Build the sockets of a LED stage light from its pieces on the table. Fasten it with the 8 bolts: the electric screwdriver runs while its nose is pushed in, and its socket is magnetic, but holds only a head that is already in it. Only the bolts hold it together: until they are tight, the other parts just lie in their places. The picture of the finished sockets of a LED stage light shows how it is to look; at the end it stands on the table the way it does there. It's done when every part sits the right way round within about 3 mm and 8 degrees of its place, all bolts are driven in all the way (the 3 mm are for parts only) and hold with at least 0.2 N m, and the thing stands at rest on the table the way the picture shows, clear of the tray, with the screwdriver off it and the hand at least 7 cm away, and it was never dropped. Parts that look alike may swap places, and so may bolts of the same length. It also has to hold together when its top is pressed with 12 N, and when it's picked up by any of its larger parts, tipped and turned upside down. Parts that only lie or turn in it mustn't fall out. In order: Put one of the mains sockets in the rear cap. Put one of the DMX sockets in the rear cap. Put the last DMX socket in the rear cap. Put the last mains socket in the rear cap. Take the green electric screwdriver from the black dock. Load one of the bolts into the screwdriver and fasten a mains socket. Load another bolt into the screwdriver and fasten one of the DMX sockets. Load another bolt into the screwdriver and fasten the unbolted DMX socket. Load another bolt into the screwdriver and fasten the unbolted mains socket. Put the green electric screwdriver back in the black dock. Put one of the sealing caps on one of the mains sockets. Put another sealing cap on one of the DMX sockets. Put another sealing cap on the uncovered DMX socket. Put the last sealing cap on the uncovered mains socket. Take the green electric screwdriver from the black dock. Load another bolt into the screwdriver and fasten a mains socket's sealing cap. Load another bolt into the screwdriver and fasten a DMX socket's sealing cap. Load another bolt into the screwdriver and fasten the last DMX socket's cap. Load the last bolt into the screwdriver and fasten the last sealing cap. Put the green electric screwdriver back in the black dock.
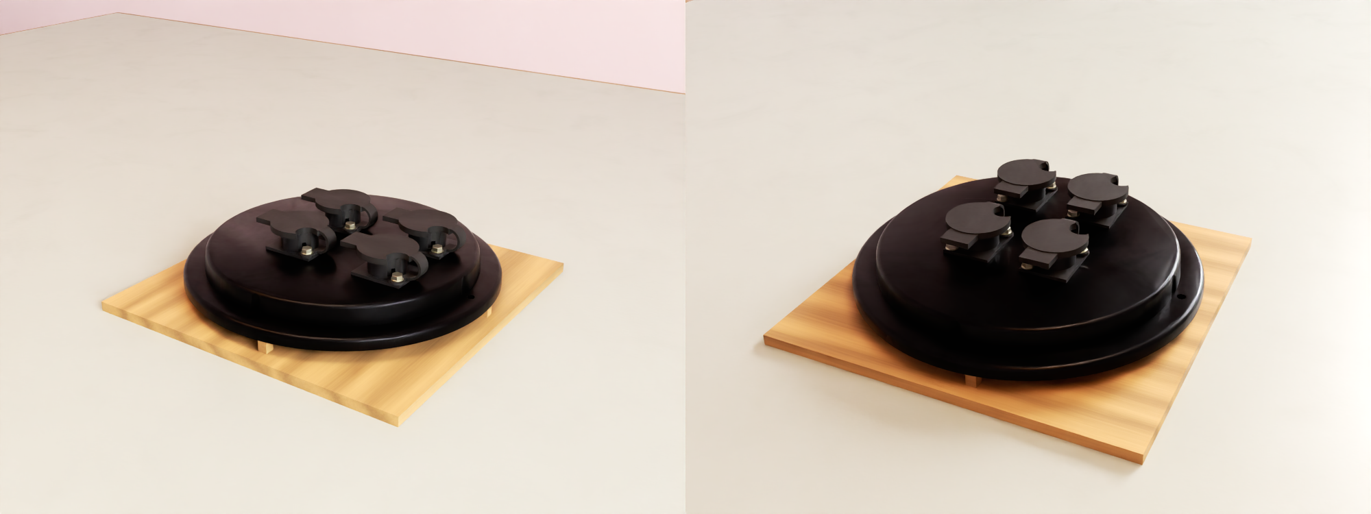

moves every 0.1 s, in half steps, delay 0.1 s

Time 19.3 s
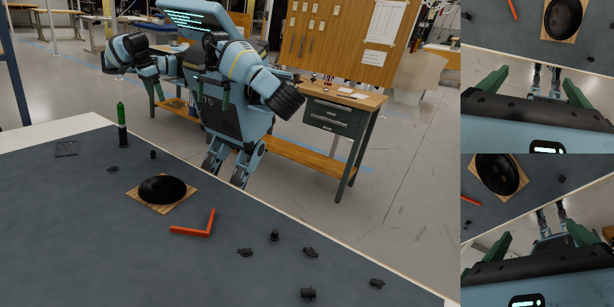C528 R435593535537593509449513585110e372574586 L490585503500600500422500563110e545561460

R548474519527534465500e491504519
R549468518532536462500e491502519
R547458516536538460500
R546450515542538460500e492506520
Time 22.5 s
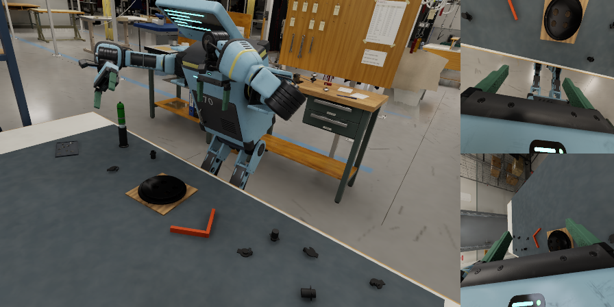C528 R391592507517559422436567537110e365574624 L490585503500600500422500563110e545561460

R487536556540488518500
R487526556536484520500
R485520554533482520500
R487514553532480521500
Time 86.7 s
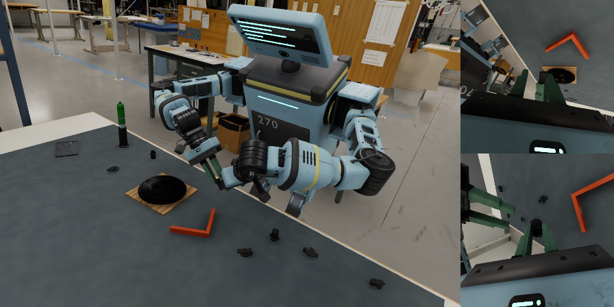C528 R500628444553573457427565521021e438589538 L516621429490581557405509470036e598586406

R441520541502488521500 L567480469470552527500e556476489
R429526549503486527500 L568480467469556525500
R420528555506484529500 L565480465468558523500
R415528558506482529500e488480546 L562480465471558520500
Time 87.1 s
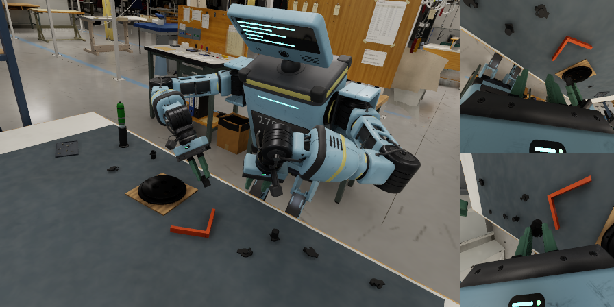C528 R485633454542583464414549514021e435587547 L531617422493591541402487512036e611582404

R415532558506482529500 L564482466471560517500
R419534559507480531500 L566482466471560514500
R419532559508480529500 L565480467472562510500
R416526556508480529500 L565478467472562507500
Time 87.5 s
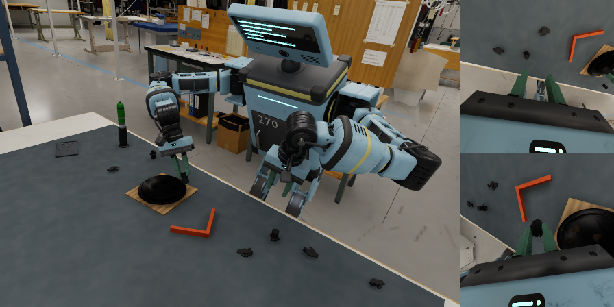C528 R466640467527593473404528502021e433585557 L545613414497597522420484558036e622578404

R415524558510480528500e495486536 L564478469473562505500
R419526556511480526500 L560480470476556502500e550482508
R426530549511482524500 L550482475482548499500
R437534540508486521500 L536484479484538499500
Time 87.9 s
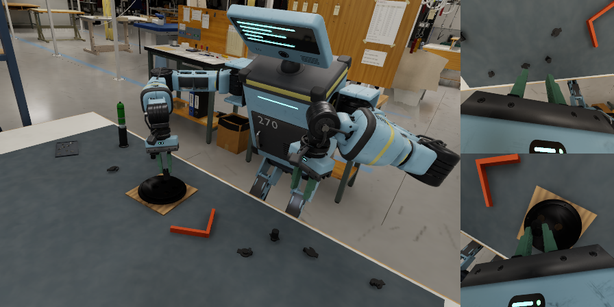C528 R448646479511598483401509488021e432582564 L558608408499600505452495588036e633575406

R455544532508488515500 L525494485490526499500
R471540520505492510500 L514496491494514497500
R486536509
R494530503500498503500
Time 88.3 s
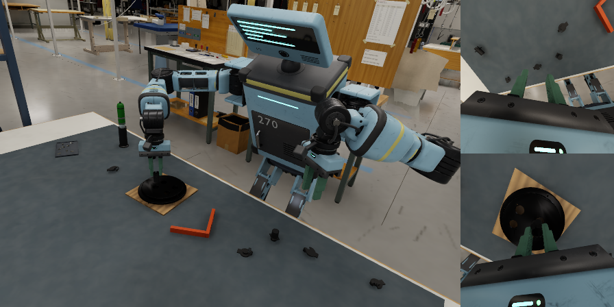C528 R441655484505599488402502483021e433585567 L562607405501600500464500593036e635575407

R499522499 L500500500500500500500
R501514499 L500500500
hold
hold
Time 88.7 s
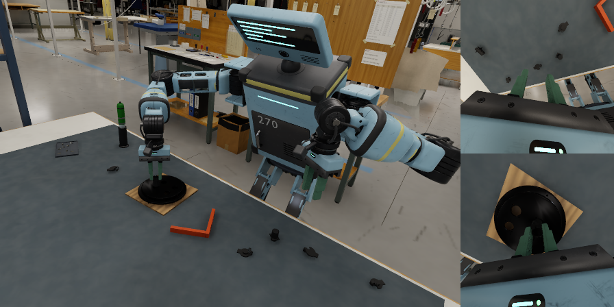C528 R441658484504599488402501482021e433586566 L562607405501600500464500593036e635575407

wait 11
R500502500
R497508500500502500500
R497512500
R497510500
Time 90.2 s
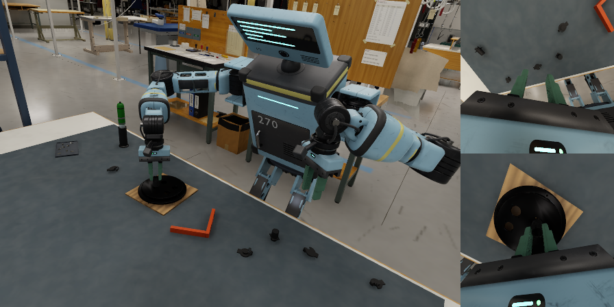C528 R441659484504599488402501483021e433587566 L562607405501600500464500593036e635575406

R499508501
R500504503
R499502504
R499502504
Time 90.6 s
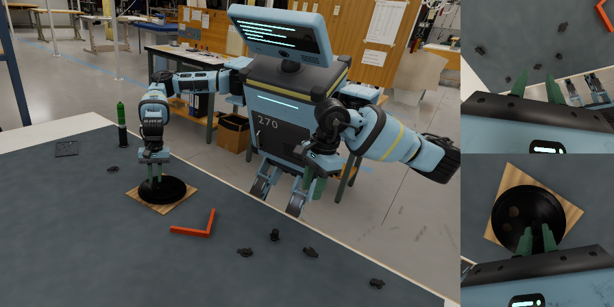C528 R440661485504599487402501483021e433587566 L562607405501600500464500593036e635575407

R499502504
R499502504
R497502506
R499504507
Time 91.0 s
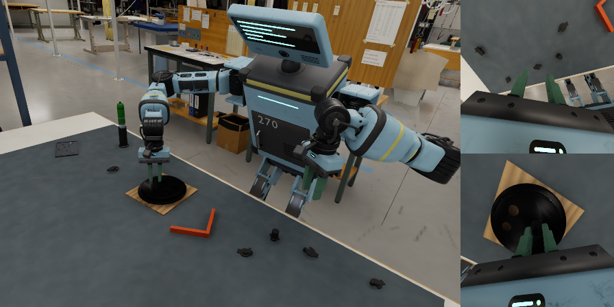C528 R440661485504599487402502483021e433587567 L562607405501600500464500593036e635575407

R499506507504500501500
R499506504509500502500
R499506504511500502500
R499506501513500504500
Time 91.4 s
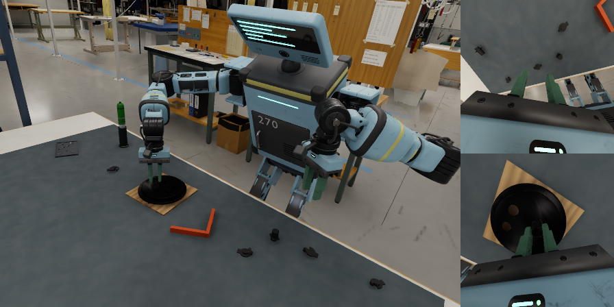C528 R440661485503599489402501482021e433588565 L562607405501600500464500593036e635575407

R499508501513500504500
R499508501513500504500
R500508500510500504500
R500510500509500502500
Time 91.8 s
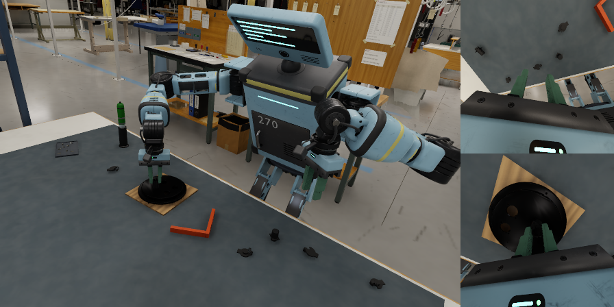C528 R441662484501600497402500483021e433588560 L562607405501600500464500593036e635575407

R500512500507500501500
R500514500
R500512500
R499512501
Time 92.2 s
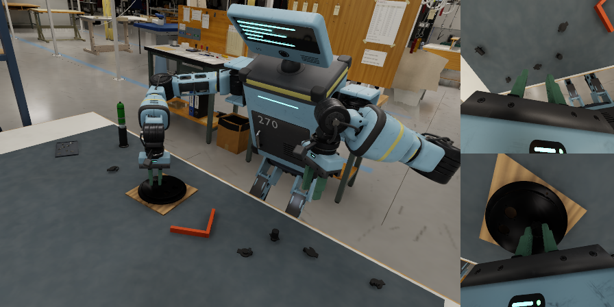C528 R441665484500600501402500483021e434589558 L562607405501600500464500593036e635575407

R499512501e500498497
R500512503
R500510503
hold
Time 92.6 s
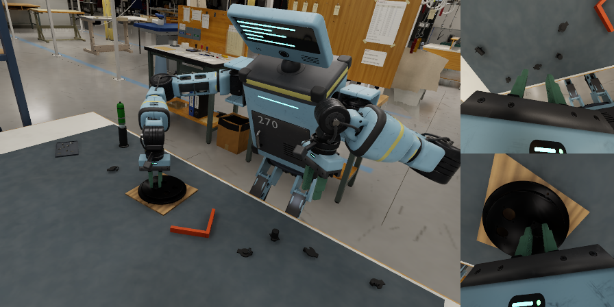C528 R441667484500600500402500483021e434589558 L562607405501600500464500593036e635575406

hold
hold
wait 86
R500506503500500500514
R500506503500500500508
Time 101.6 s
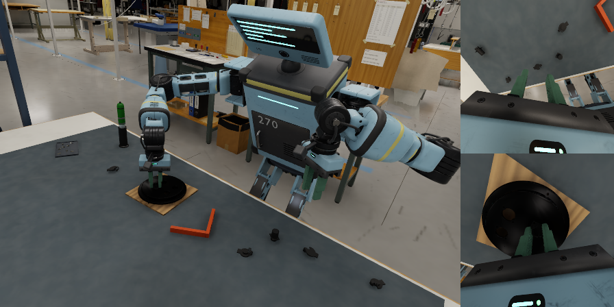C528 R441667484500600500402500483029e434589558 L562607405501600500464500593036e635575407

hold
R497506500
R497504500 L497502500500500500508
R497502500 L496510504500506500500
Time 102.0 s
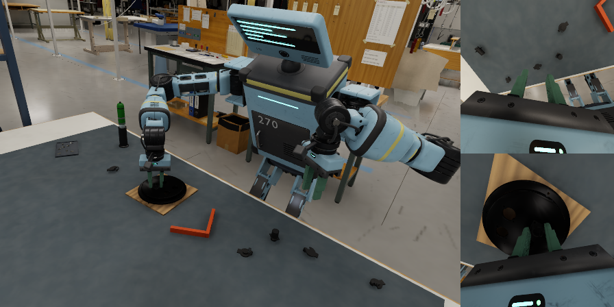C528 R441667484500600500402500482029e434589558 L562607406501600500464500593037e635575406

R496496499 L495520512500512500500
R497482500 L492530520500520500500
R501464499 L493542529500528500500
R504446501500502500500 L493560534500538500500
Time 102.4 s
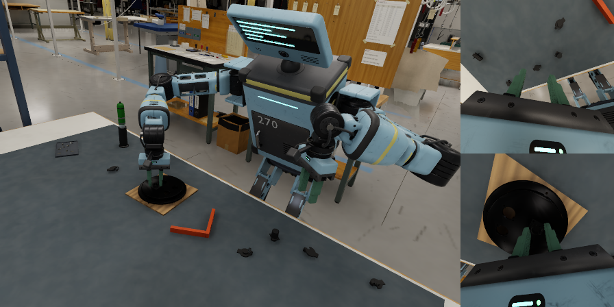C528 R441663485500600500402500483029e433588558 L560614410501600500478500598044e635578406

R507430504500504500500 L490572537500544500500
R509420508500508500500 L488576540500548500500
R512414511500510500500e496460516 L488578543500550500500e490528499
R512410516500514500500 L486578544501552501500
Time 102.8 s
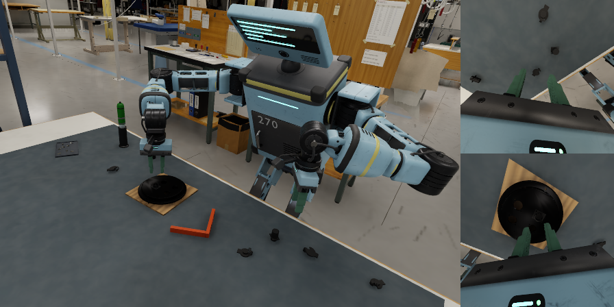C528 R442646486499600500401499488029e432580562 L558630419501600499514500599044e633584406

R514410521501516499500 L485578543501550501500
R512412522501518499500 L483576542500548500500
R511414524500518500500 L485570537500546500500
R512416525500518500500e502464521 L489558533500538500500
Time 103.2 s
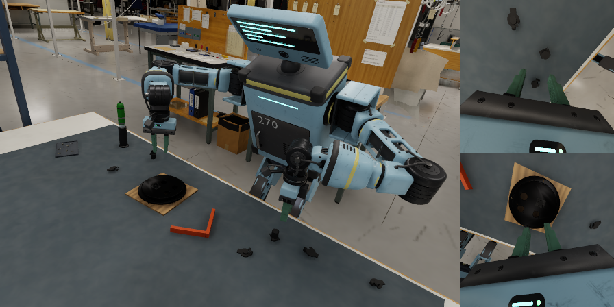C528 R445626491500600500400500501029e432573567 L554647428501600500550500587044e628592406

R515424522501516499500 L491546527500530500500
R512434516501514499500 L494532519500522500500
R508446510500510500500 L495520512500514500500
R505462507500506500500 L499510504
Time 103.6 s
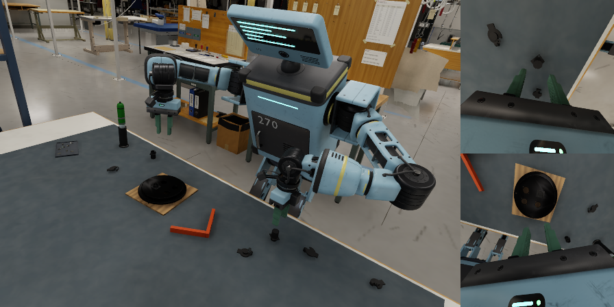C528 R448611495500600499401500512029e433568570 L553655432501600500564500576044e625596407

R503478506501504499500 L501504501
R501490501
R501498499500502500500
hold
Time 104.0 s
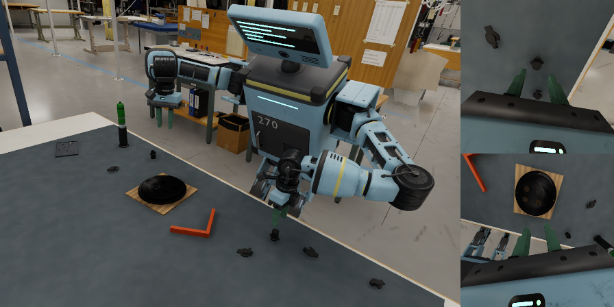C528 R448608495500600500401500515029e433567570 L553655432501600500565500576044e625597407

R500500500
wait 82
L501498499
L501498496
L500500494
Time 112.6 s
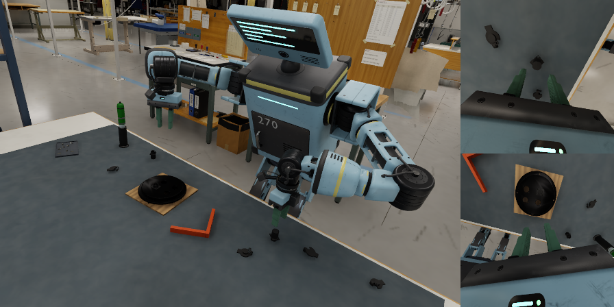C528 R448608495500600500401500515029e433567570 L553655432501600500565500576044e626597407

hold
L500500497
L501498496
hold
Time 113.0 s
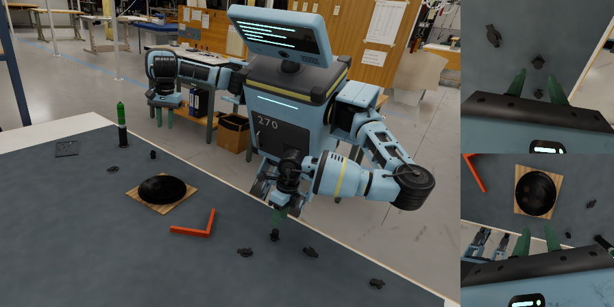C528 R448608495500600500401500515029e433567570 L553655431501600500565500576044e626596407

L500500500
hold
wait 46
L500502500500496500494
L499508501500490500500
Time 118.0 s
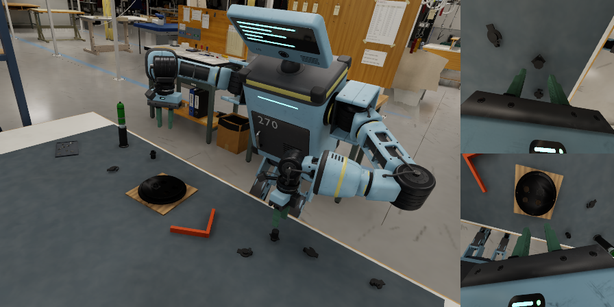C528 R448608495500600500401500515029e433567570 L553655431501600500564500577038e626596407

L496516502500478500500e496504502
L493526502500466500500
L490534505499460501500
L492544509500456500500
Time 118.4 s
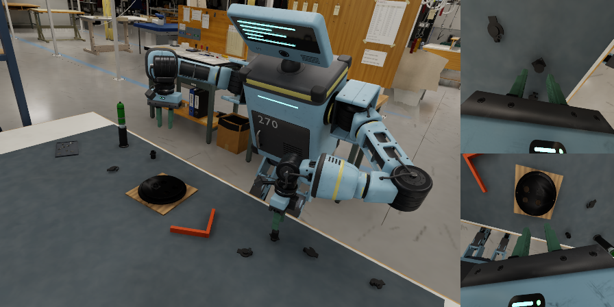C528 R448608495500600500401500515029e433566570 L552660432501600500544500590038e624599408

L493546507500462500500
L496548504500472500500
L497544503499484501500
L500534503
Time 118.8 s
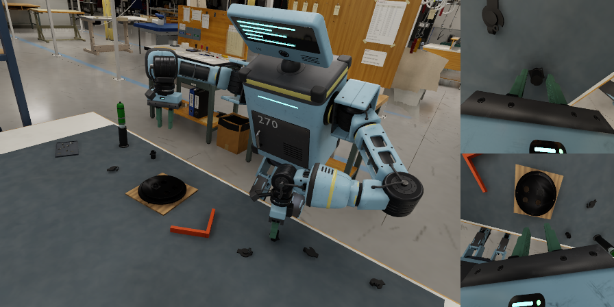C528 R448608495500600500401500515029e433566570 L551671433501600500523500597038e623606409

L501524501
L501518499501500501500
L501514501
hold
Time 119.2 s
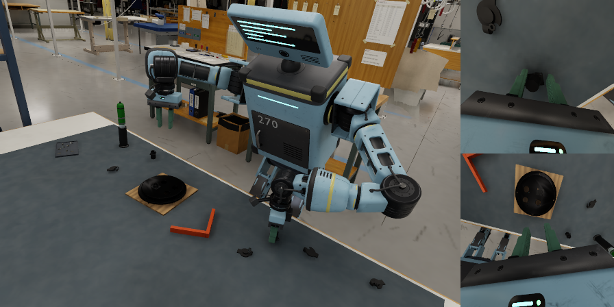C528 R448608496500600500401500515029e433566570 L551673433499600499522501597039e624607410

hold
hold
hold
hold
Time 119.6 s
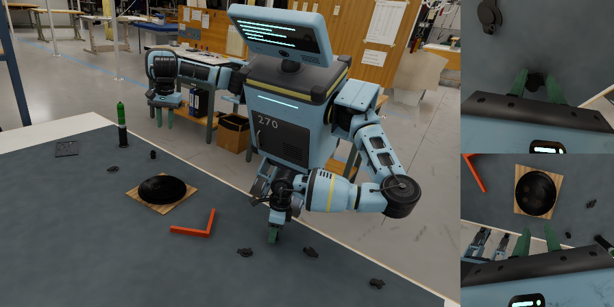C528 R448608495500600500401500515029e433566570 L550673432499600499522501597039e623607410

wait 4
L504512504501500499461
hold
hold
hold
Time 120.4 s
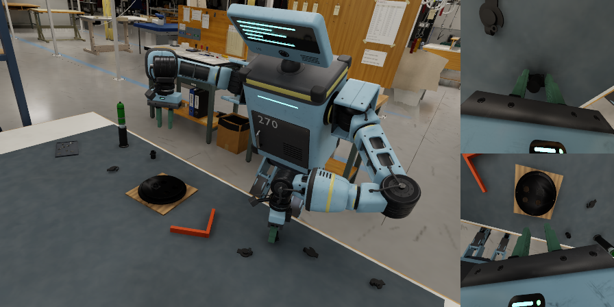C528 R448608495500600500401500515029e433566570 L550673432499600498522502597033e623607410

hold
hold
hold
hold
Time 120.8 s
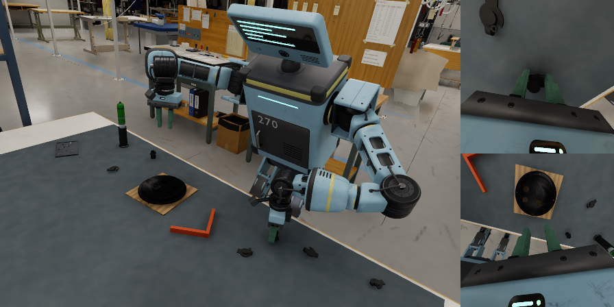C528 R448608495500600500401500515029e433566570 L550673432499600498522502597032e623607410

hold
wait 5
L506512505506500497515
L506512505506500497506
hold
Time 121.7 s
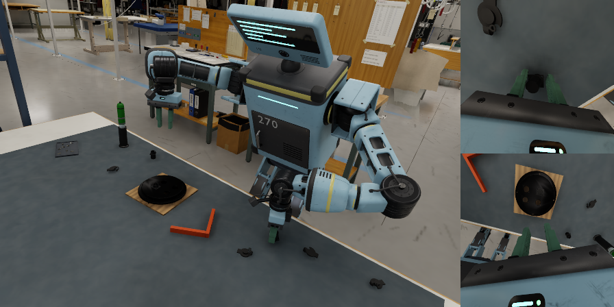C528 R448608495500600500401500515029e433566570 L551675433500600500522500597046e623607410

hold
L500496500
L501486501
L501470501500500500506
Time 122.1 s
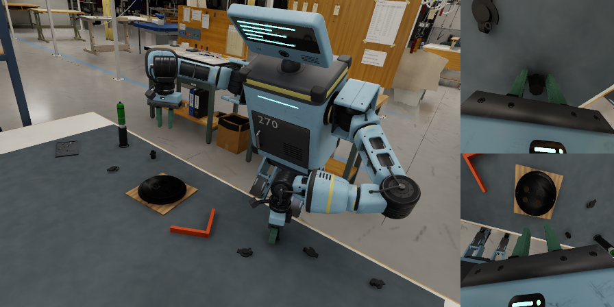C528 R448608495500600500401500515029e433566570 L551674433500600500522500597038e624607410

L503454500e501474490
L504444501
L506442503501502499500
L504448501
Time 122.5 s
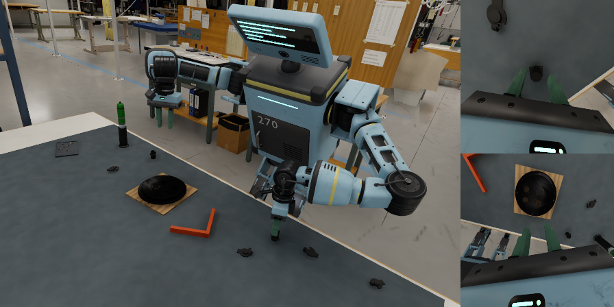C528 R448608495500600500401500515029e433566570 L552662433500600500523500597044e624601408

L506464500
L504480501501500499500
hold
hold
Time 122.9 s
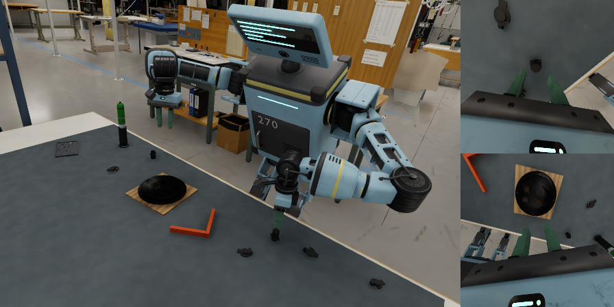C528 R448608495500600500401500515029e433566570 L553657433501600501523499597044e625599407

hold
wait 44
L500500500500500500494
L500502497500496500500
L500508497500490500500
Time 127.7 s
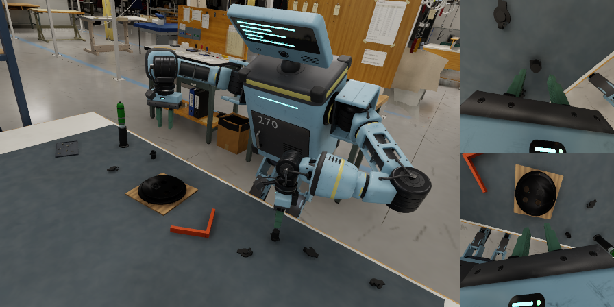C528 R448608495500600500401500515029e433566570 L553657433501600501523499597038e625599407

L497516497500482500500
L494524497500476500500
L494534497500474500500
L494542497500472500500
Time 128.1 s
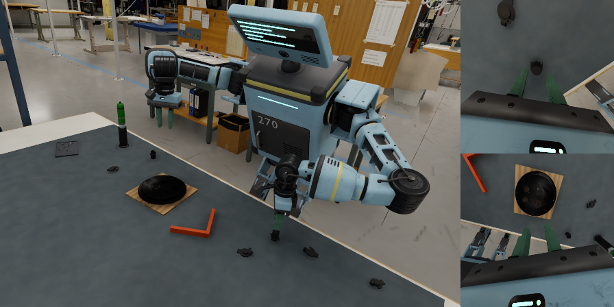C528 R448608495500600500401500515029e433566570 L552661433501600501508499600038e624602408

L494544500500476500500
L496542502500484500500
L499536501500492500500
L500530500e500506503
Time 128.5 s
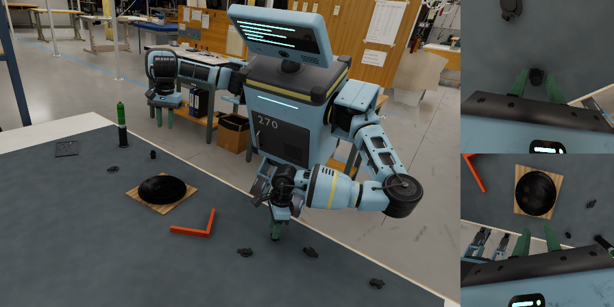C528 R448608495500600500401500515029e433566570 L551670433501600502492499600038e623607410

L500522500
L499514499
L499508499
hold
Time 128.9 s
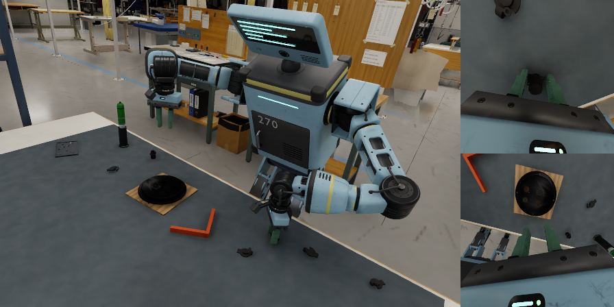C528 R448608495500600500401500515029e433566570 L551675433501600501492499600038e623608410

L500500500
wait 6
L500500500500500500462
hold
hold
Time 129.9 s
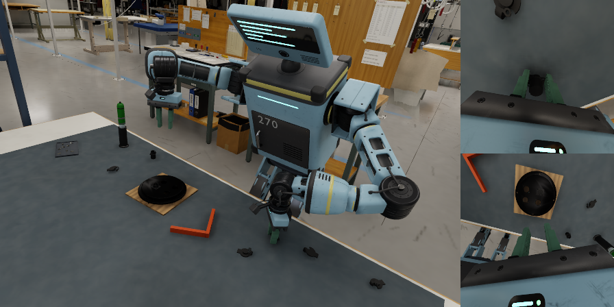C528 R448608495500600500401500515029e433566570 L550675433501600501492499600030e623608410

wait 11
L500500500500500500514
L500500500500500500508
hold
hold
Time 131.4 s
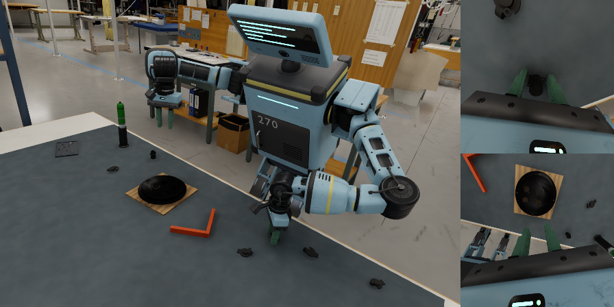C528 R448608495500600500401500515029e433566570 L550675433501600501492499600038e623608410

hold
L500494500
L500482500500500500506
L501464499
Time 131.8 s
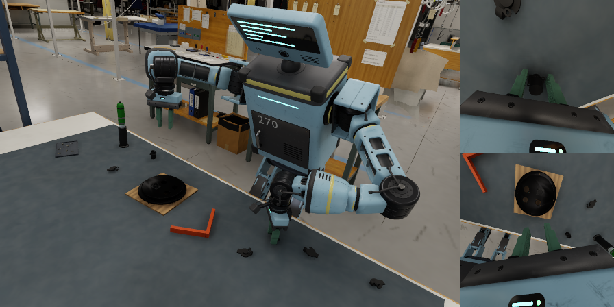C528 R448608495500600500401500515029e433566570 L550673433501600501492499600044e623607410

L504448498
L507440498
L507438501
L506448503
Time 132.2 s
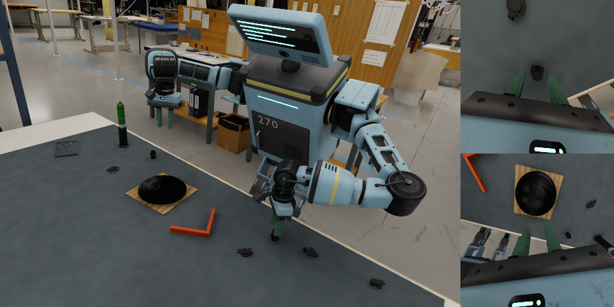C528 R448608495500600500401500515029e433566570 L552660432501600501492499600044e625602408

L504466501
L503482500
hold
hold
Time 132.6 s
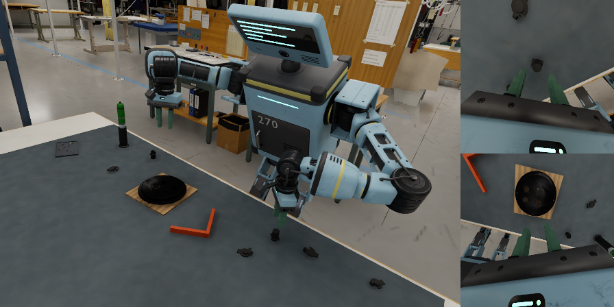C528 R448608495500600500401500515029e433566570 L552655432501600501492499600044e625600408

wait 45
L500500500500500500494
L499506499500494500500
L499514499500488500500
L499526499500484500500
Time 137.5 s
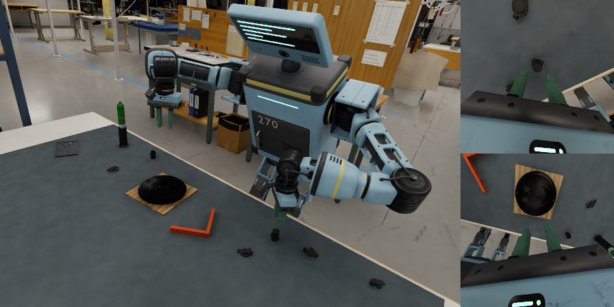C528 R448608495500600500401500515029e433566570 L552656432501600501489499599038e625601408

L499540499500480500500e500512503
L497550497500480500500
L494554495500482500500
L496550496499486501500
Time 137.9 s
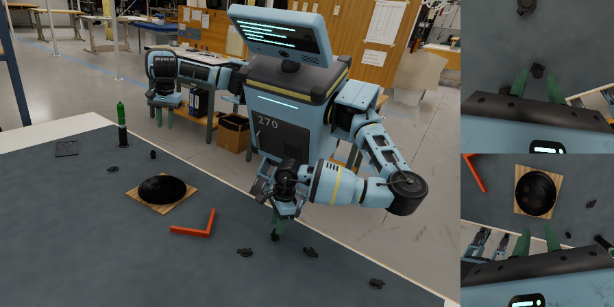C528 R448608495500600500401500515029e433566570 L552666432501600502475499597038e625605409

L499540499
L501528501
L501516501
L501512499
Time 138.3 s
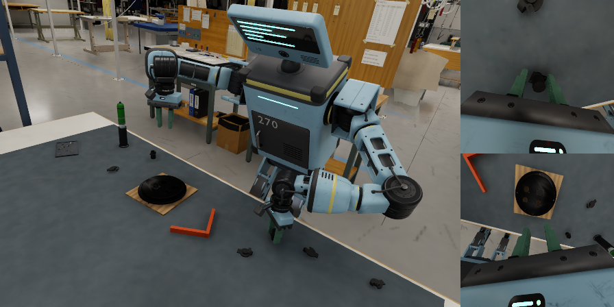C528 R448608495500600500401500515029e433566570 L551673432500600501471499596038e625608410

hold
hold
hold
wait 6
L503512500500500500462
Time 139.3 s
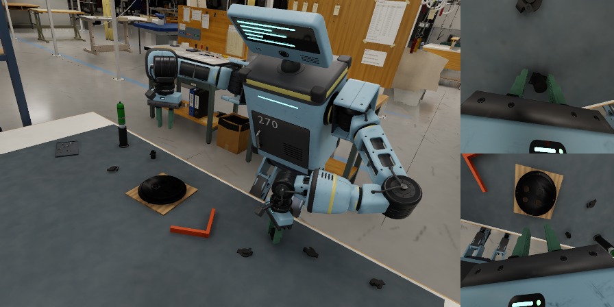C528 R448608496500600500401500515029e433566570 L551673432500600502471499596038e625608410

hold
L503512497499500499500
hold
hold
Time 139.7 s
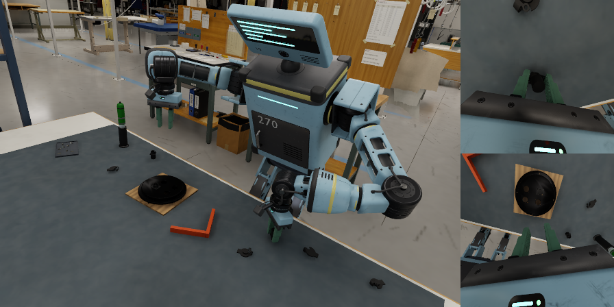C528 R448608496500600500401500515029e433566570 L551673432500600502471498596031e625608410

hold
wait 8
L505512494499500499515
L505512494499500499507
hold
